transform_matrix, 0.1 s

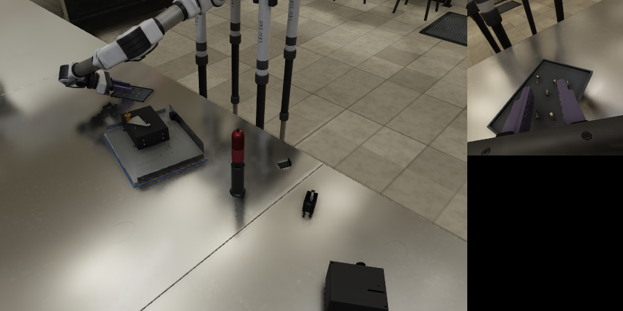R 493 -249 34, -73 54 -43, 60 80 0, 32. Base. Camera 1429 884 856, -64 -42 -64, -55 83 0
matrix: -0.339 0.599 -0.726 0.493 0.256 0.801 0.541 -0.249 0.905 -0.002 -0.425 0.034; gripper: 0.032
base: 0.000 0.000 0.000

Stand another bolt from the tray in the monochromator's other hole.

matrix: -0.339 0.600 -0.725 0.490 0.257 0.800 0.542 -0.247 0.905 -0.003 -0.425 0.032; gripper: 0.012
